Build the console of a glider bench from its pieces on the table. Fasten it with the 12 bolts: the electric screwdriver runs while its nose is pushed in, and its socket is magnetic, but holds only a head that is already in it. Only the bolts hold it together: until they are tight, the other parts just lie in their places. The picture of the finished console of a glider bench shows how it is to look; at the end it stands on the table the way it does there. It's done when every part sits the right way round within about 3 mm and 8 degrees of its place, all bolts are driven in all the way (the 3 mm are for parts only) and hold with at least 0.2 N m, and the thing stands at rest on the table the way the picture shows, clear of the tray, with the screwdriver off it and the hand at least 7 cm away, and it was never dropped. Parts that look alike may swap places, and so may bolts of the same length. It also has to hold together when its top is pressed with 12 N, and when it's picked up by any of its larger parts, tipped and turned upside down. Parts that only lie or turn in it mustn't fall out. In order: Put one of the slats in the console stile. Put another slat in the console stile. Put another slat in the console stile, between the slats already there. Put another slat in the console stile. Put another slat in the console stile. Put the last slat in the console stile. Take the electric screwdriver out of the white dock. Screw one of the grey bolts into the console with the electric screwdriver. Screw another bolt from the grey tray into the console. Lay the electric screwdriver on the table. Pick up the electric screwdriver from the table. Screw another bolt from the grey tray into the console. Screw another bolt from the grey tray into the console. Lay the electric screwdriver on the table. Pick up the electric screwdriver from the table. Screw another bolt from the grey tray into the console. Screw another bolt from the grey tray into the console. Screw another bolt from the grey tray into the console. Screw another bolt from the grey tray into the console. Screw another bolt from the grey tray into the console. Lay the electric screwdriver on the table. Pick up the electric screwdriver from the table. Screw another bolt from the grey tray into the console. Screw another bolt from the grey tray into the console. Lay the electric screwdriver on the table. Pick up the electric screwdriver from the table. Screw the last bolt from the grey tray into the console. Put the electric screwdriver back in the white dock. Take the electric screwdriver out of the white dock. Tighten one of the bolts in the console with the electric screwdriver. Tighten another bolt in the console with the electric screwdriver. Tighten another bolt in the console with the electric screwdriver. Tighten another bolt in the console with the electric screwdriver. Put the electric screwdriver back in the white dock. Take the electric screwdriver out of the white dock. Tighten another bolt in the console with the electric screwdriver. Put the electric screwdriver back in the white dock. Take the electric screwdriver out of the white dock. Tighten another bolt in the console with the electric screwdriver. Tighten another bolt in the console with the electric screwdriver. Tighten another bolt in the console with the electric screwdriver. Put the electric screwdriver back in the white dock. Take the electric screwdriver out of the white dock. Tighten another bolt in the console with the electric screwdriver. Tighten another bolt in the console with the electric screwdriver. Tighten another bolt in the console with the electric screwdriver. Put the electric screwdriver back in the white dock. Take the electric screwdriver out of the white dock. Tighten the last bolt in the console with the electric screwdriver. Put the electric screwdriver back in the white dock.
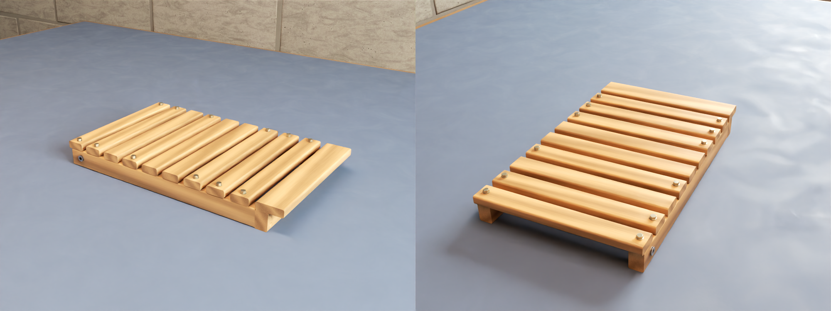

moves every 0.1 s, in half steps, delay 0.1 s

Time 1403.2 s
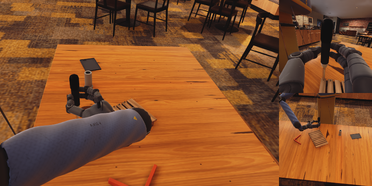C536 R455631422429501570570500571023t500477676i515522678m485522677e450564292

R493496499
R486496493
R485496491
hold
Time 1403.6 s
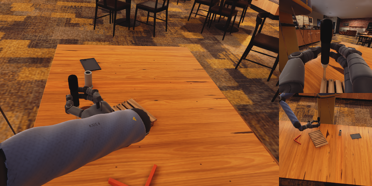C536 R454631421429501570570500571023t500477676i515522678m485523678e449564291

R499496503
R507496512
R507498512
hold
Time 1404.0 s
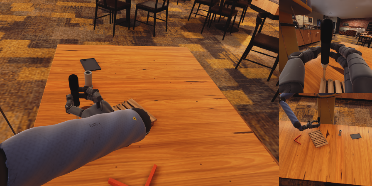C536 R455631422429501570570500571023t500477676i515522678m485522677e450564292

R493496499
R486496493
R485496491
hold
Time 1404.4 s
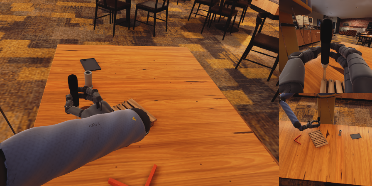C536 R454631421429501570570500571023t500477676i515522678m485523677e449564291

R500496504
R507496512
R507498512
hold
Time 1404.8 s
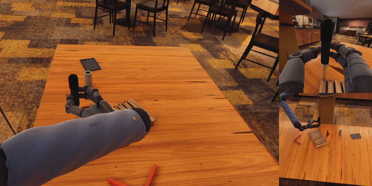C536 R455631422429501570570500571023t500477676i515522678m485522677e450565292

R493496499
R483496492
R483496492
hold
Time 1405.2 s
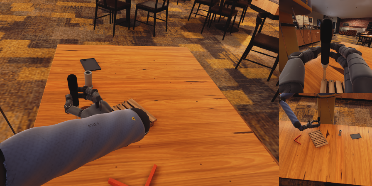C536 R453631421429501570570500571023t500477676i515522678m485523677e449564291

R499496503
R506496504
hold
R499496503
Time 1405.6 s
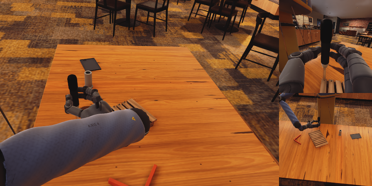C536 R454631421429501570570499571023t500477676i515522678m485523677e449564291

hold
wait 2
Re486534513
R498498501e488534512
R498502501
